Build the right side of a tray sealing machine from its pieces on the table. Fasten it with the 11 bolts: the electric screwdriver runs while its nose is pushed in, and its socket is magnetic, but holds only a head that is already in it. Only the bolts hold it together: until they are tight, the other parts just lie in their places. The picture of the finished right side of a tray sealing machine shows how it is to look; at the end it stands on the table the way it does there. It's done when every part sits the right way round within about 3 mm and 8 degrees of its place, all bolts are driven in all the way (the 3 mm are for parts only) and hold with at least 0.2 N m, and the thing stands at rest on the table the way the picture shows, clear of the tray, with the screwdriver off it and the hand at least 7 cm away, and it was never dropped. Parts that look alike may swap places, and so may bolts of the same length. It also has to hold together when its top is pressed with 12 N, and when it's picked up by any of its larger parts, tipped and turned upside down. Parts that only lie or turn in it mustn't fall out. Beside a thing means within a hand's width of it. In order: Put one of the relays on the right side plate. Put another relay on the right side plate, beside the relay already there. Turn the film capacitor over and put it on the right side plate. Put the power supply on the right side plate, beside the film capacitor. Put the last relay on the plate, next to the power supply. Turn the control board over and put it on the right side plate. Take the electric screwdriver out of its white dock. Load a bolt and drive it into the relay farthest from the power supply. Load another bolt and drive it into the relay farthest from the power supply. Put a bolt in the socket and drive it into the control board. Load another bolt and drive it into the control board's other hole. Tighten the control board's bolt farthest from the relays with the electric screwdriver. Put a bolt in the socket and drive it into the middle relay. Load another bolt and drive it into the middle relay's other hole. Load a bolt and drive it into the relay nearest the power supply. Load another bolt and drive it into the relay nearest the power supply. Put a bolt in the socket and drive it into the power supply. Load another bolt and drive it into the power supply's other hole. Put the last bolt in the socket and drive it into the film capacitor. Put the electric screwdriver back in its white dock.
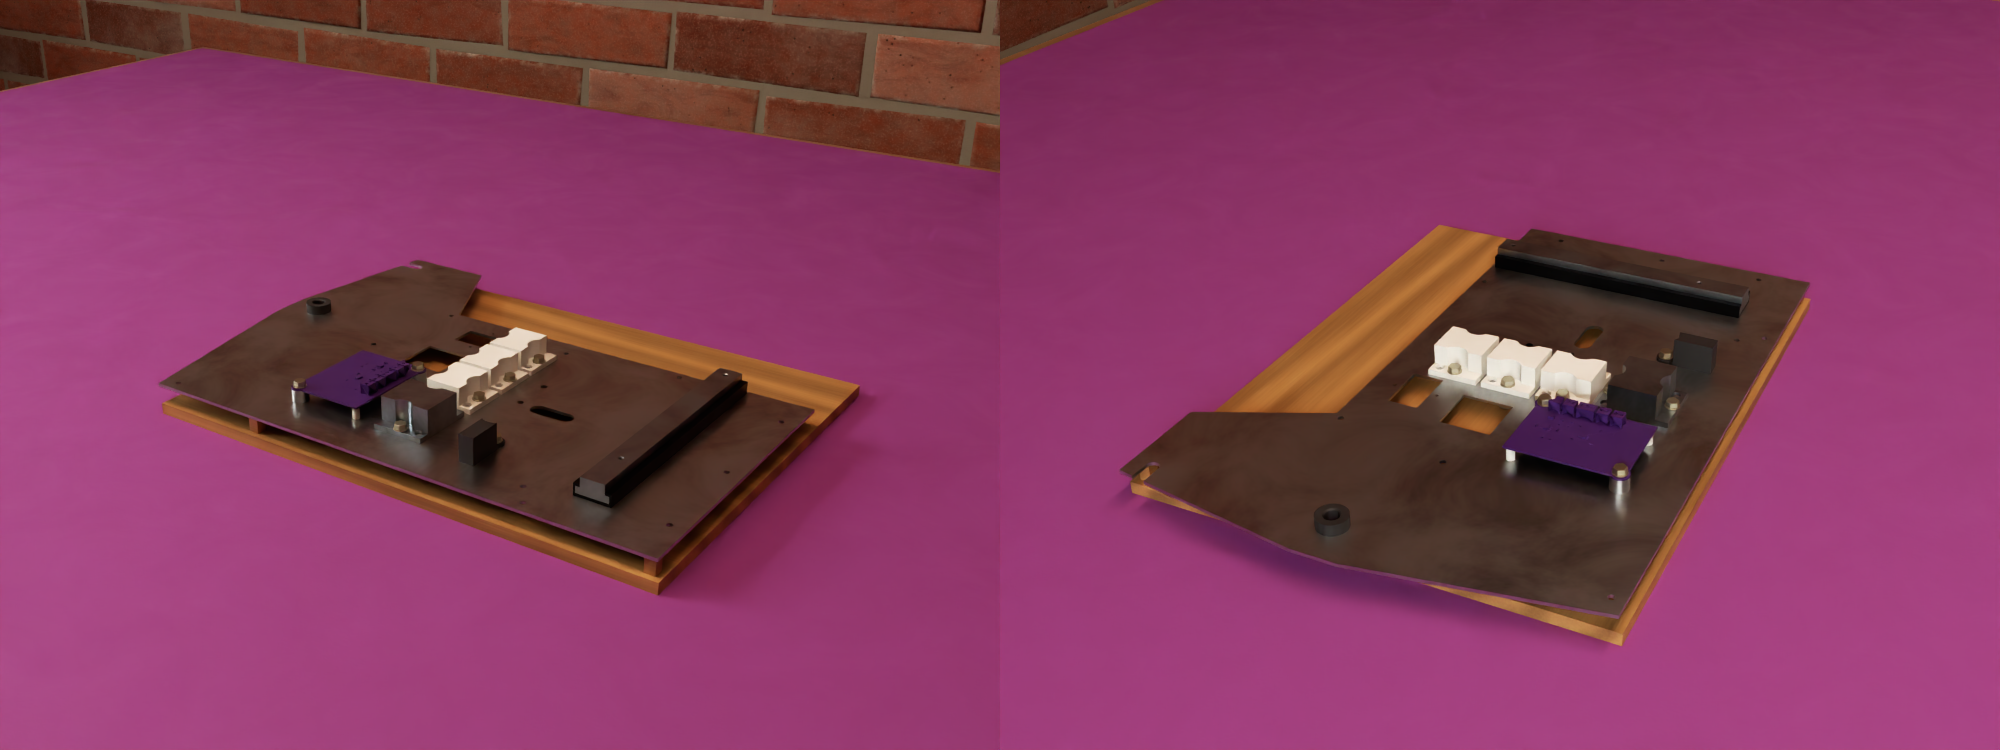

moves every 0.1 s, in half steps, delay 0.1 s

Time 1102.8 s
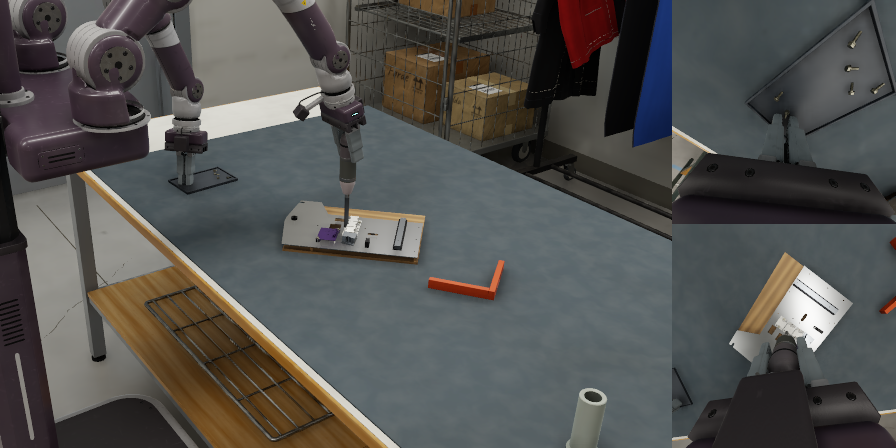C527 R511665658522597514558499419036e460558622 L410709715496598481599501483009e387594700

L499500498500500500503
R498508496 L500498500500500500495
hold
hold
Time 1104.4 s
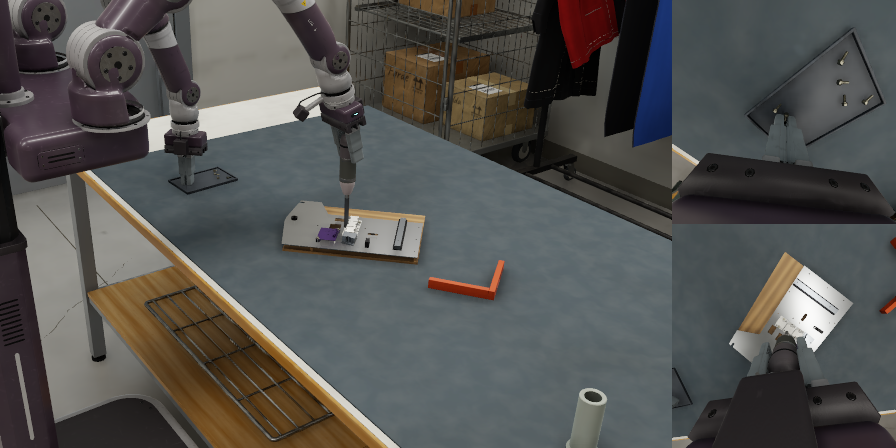C527 R511665657521597514558499419036e461558622 L410711719499600495599500483004e387593698

hold
hold
hold
hold
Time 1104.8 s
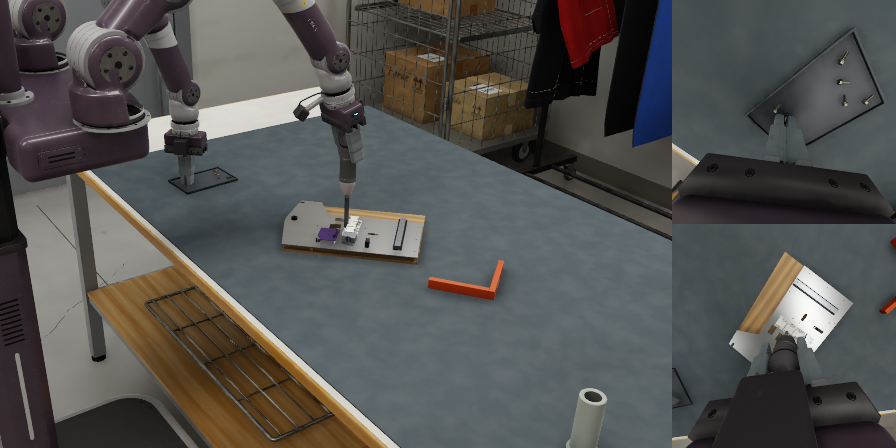C527 R511665657521597514558499419036e461558622 L410711719499600495599500483004e387593698

L500498500500500500495
hold
hold
hold
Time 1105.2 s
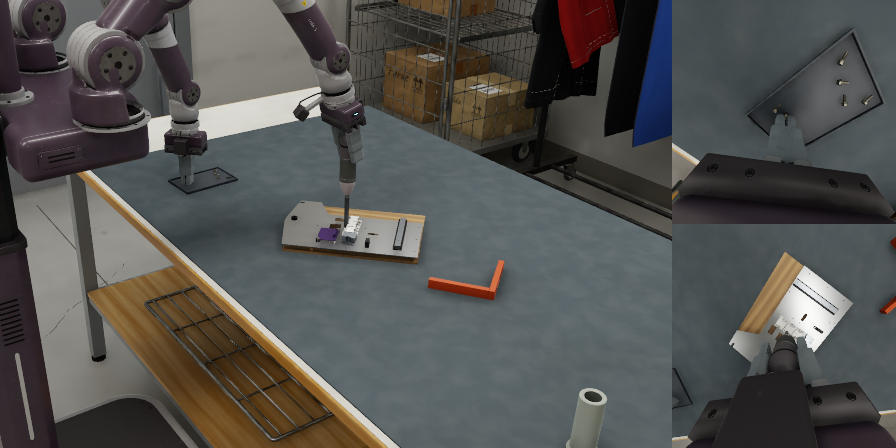C527 R511665657521597514558499419036e461558622 L410711719499600495599500483002e387593698

hold
hold
hold
hold
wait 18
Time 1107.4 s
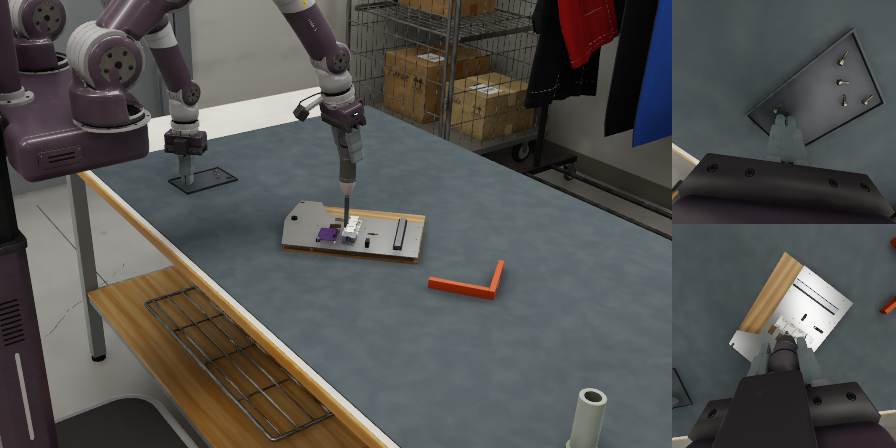C527 R511665657521597514558499419036e461558622 L410711719499600495599500483002e387593698

hold
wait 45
R497502499 L501490497
R497490499 L501472497
R497478499 L501450497500498500500
